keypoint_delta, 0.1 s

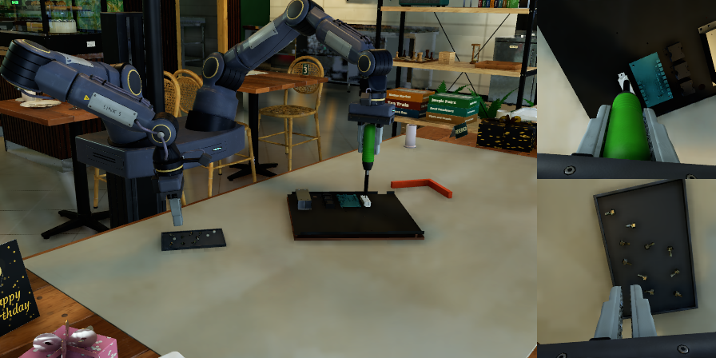R -214 502 1263, 10 99 5, 8 4 -100, 8. L 267 372 1450, -1 100 -1, -90 -1 44, 32. Base. Camera 546, 0 30 95, 100 -1 0

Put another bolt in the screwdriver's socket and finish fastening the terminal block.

R497510500494502497499500489 L499499500529499486473499514 B500500500
